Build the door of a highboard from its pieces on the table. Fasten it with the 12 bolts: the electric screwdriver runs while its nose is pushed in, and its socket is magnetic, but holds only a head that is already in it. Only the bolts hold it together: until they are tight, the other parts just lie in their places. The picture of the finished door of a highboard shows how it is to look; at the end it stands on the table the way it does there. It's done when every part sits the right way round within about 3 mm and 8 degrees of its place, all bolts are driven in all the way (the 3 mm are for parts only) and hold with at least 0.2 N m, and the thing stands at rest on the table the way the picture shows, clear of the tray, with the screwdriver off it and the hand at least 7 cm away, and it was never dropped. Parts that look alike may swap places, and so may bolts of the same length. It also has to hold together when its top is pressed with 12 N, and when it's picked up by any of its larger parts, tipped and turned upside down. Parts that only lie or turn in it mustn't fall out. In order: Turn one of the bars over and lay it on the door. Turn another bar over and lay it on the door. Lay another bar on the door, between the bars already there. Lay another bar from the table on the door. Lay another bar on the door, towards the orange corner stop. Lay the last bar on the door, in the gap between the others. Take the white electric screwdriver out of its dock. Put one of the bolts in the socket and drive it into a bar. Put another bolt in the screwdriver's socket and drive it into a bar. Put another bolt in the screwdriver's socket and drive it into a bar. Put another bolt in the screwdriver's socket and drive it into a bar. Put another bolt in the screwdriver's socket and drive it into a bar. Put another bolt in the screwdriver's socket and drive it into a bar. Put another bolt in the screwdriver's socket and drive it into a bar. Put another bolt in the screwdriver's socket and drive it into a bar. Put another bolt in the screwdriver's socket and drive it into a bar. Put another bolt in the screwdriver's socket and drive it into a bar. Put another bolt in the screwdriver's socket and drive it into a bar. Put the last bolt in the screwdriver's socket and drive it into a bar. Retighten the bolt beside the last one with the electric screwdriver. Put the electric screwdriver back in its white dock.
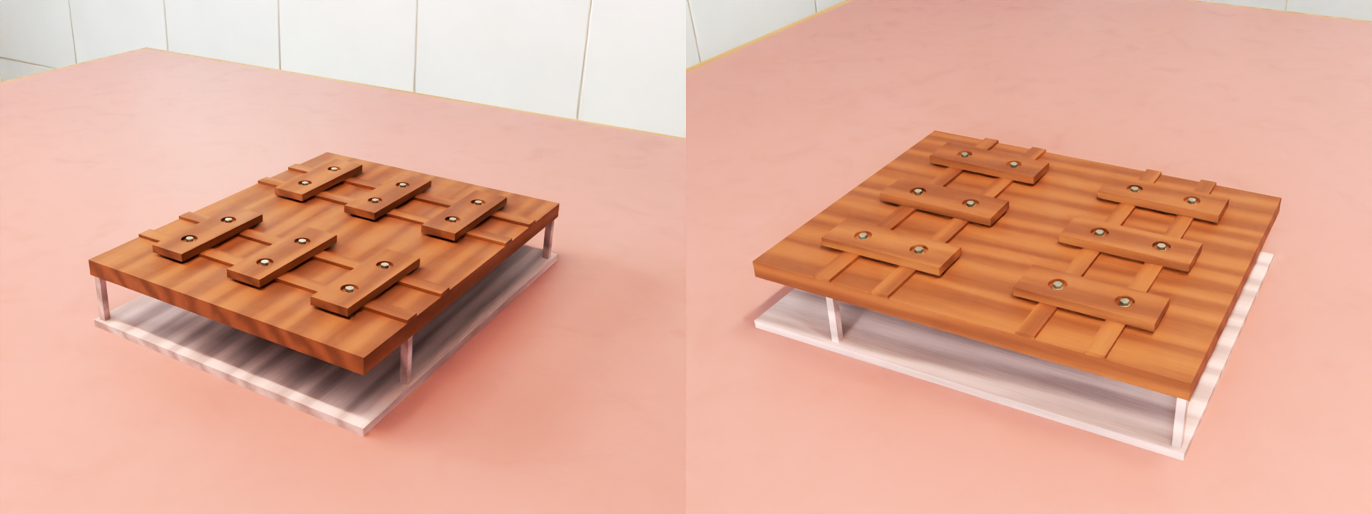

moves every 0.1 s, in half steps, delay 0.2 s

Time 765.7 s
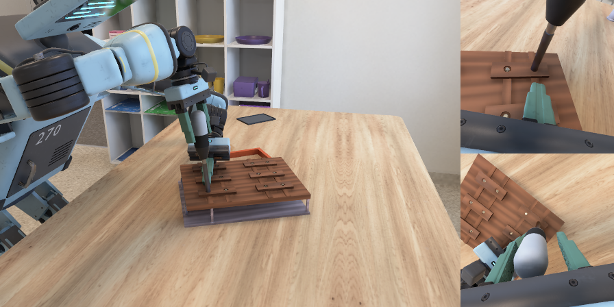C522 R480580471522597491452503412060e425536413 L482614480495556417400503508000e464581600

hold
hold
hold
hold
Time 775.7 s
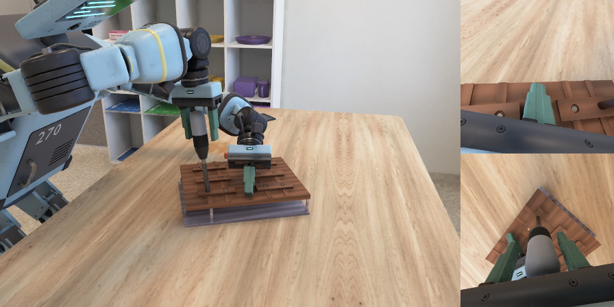C522 R481580472509599495412510546060e426534417 L509615466494558419400502508000e467582573

L498552504
L498554504
hold
hold
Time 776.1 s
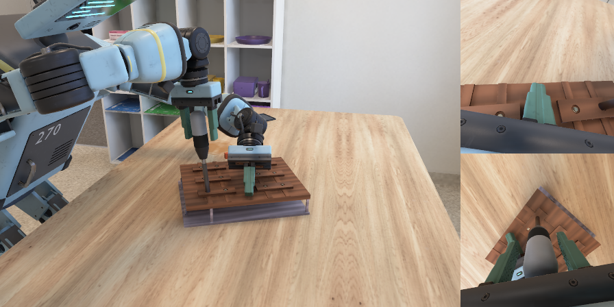C522 R481580472509599495412510546060e426534417 L509615466495556418400502508000e467583573

hold
hold
hold
hold
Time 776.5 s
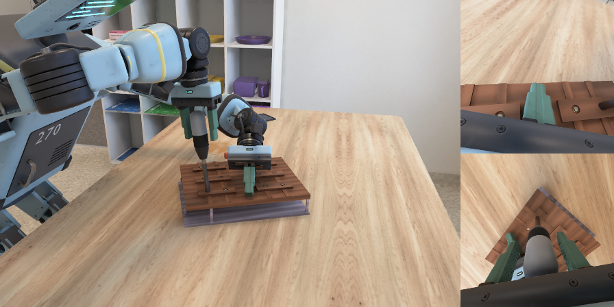C522 R481580472509599495412510546060e426534417 L509615466495556417400502508000e467583573

hold
hold
hold
hold
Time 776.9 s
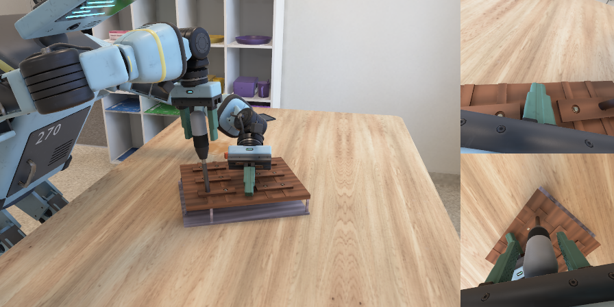C522 R481580472509599495412510546060e426534417 L509615466495556417400502508000e467583573

hold
hold
hold
hold
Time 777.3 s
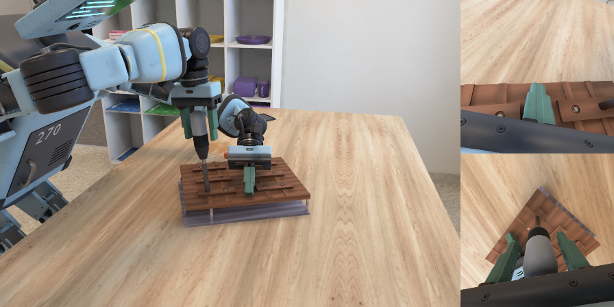C522 R481580472509599495412510546060e426534417 L509615466495556417400502508000e467583573

hold
hold
hold
hold
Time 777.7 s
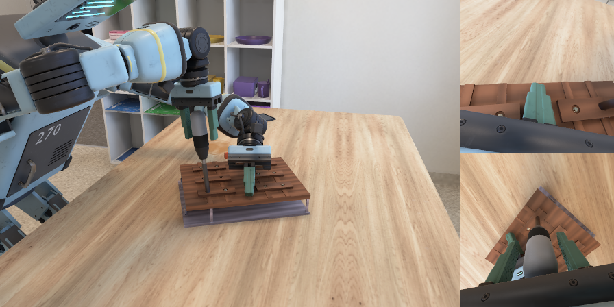C522 R481580472509599495412510546060e426534417 L509615466495556417400502508000e467583573

hold
hold
hold
hold
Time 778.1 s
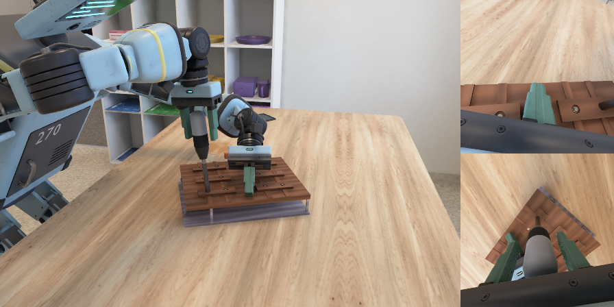C522 R481580472509599495412510546060e426534417 L509615466495556417400502508000e467583573

hold
hold
hold
hold
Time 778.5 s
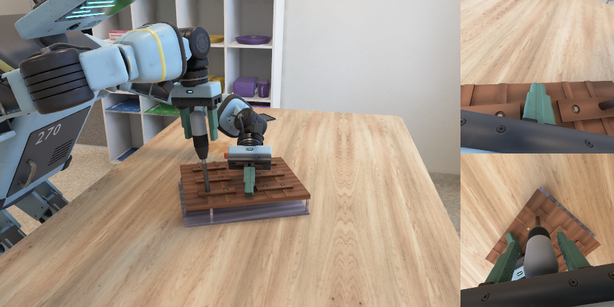C522 R481580472509599495412510546060e426534417 L509615466495556417400502508000e467583573

hold
hold
hold
hold
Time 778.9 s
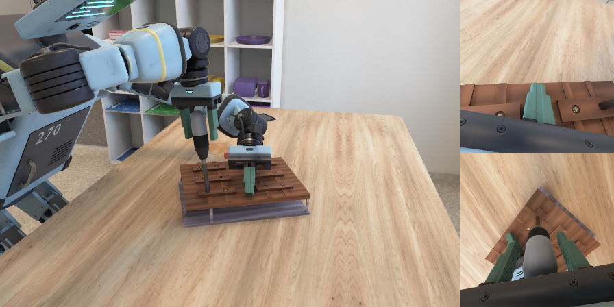C522 R481580472509599495412510546060e426534417 L509615466495556417400502508000e467583573

hold
hold
hold
hold
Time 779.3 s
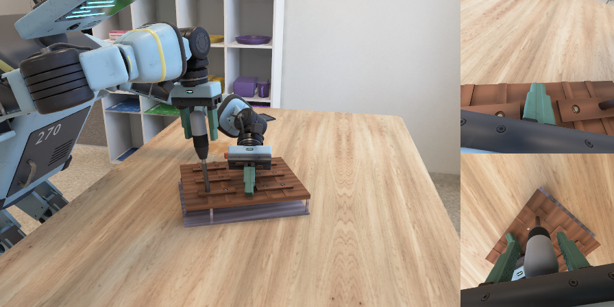C522 R481580472509599495412510546060e426534417 L509615466495556417400502508000e467583573

hold
hold
hold
hold
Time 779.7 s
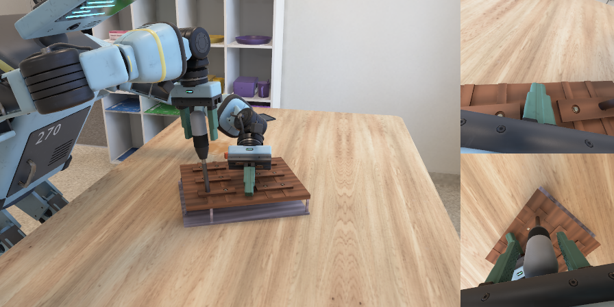C522 R481580472509599495412510546060e426534417 L509615466495556417400502508000e467583573

hold
hold
hold
hold
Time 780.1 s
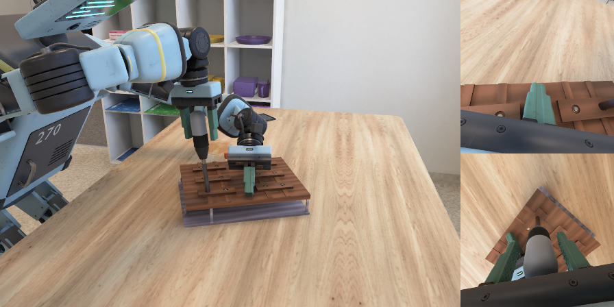C522 R481580472509599495412510546060e426534417 L509615466495556417400502508000e467583573

hold
R506504497502500500490
R504504498
R502504498500500498500
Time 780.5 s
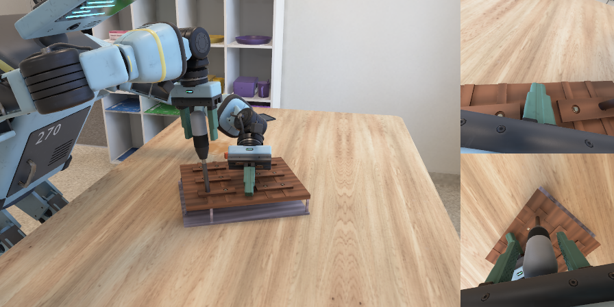C522 R481580472509599495412510546060e426534416 L509615466495556417400502508000e467583573

R502502500
R502502500500500498500
hold
R504504498
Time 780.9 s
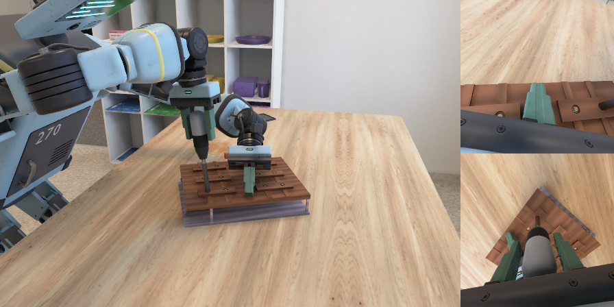C522 R480580472511599495412512546050e426534416 L509615466495556417400502508000e467583573

R504504498500500500460
R504504498500500500460
R506502497500500500460
R506502497500500502490
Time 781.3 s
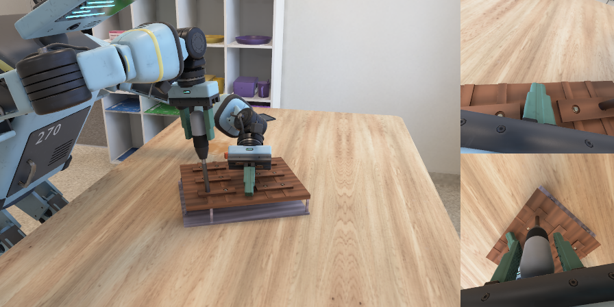C522 R480580472512599495412513546040e426534415 L509615466495556417400502508000e467583573

R506502497500500500490
R504502498500500500490
hold
hold
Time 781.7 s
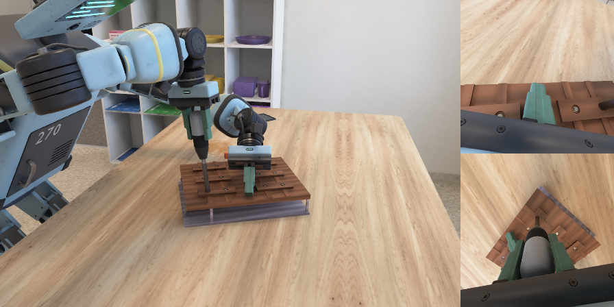C522 R480580472512599495412512546036e426534415 L509615466495556417400502508000e467583573

hold
hold
hold
hold
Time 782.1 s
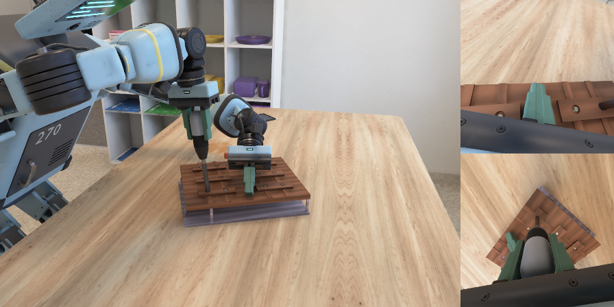C522 R480580472511599495412512546036e425534415 L509615466495556417400502508000e467583573

hold
hold
hold
hold
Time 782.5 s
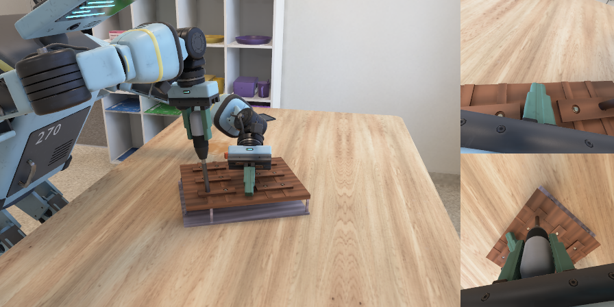C522 R480580472511599495412512546036e426534415 L509615466495556417400502508000e467583573

hold
R504504500500500500490
R504504500500500500490
R502504500500500500490
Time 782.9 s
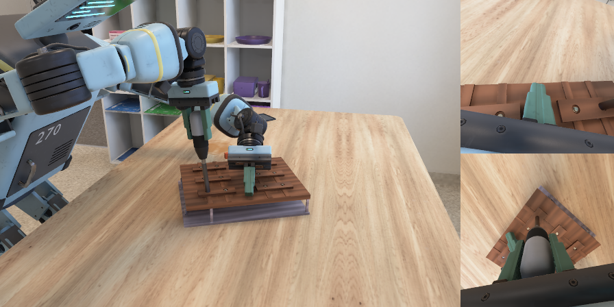C522 R480580472512599495412513546036e426534415 L509615466495556417400502508000e467583573

hold
R502504500500500500500
R500504500498500498500
R498504502
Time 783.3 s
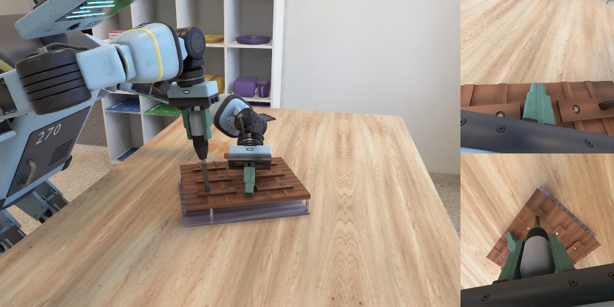C522 R480580472512599495412513546036e425534415 L509615466495556417400502508000e467583573

R498504502
R498504502
hold
hold
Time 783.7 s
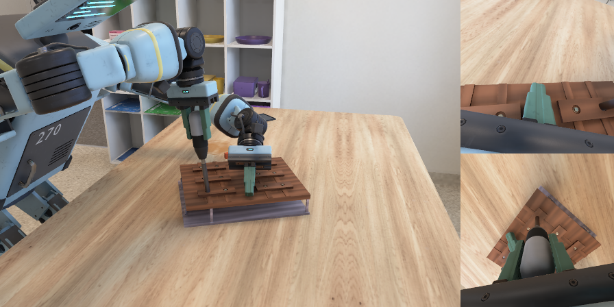C522 R480580472512599494412513546036e426534415 L509615466495556417400502508000e467583573

hold
hold
hold
R496502502
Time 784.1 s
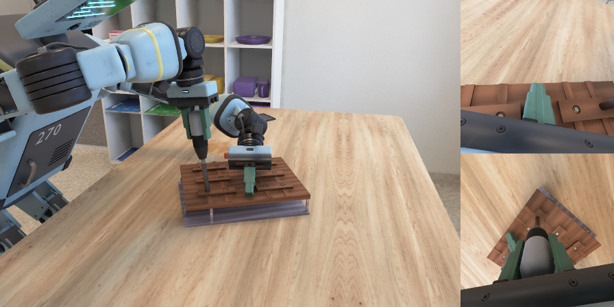C522 R480580472512599494412513546036e426534415 L509615466495556417400502508000e467583573

R498502502
hold
hold
R496504504500498496500
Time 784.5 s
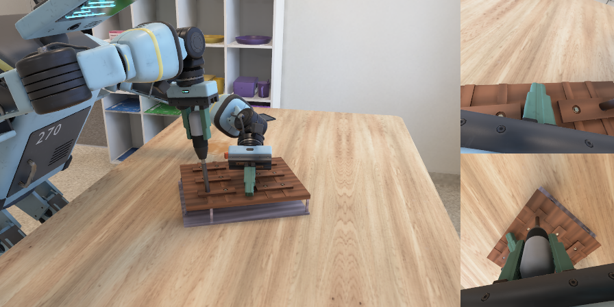C522 R479580472512599494412514546036e425534415 L509615466495556417400502508000e467583573

R496502504
R496502504
R494504505
R494502505498500496500
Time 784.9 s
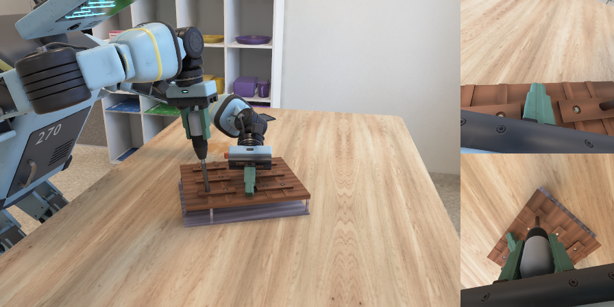C522 R479580472512599494412514546036e425534415 L509615466495556417400502508000e467583573

R494502505
R493504507500498496500
hold
hold
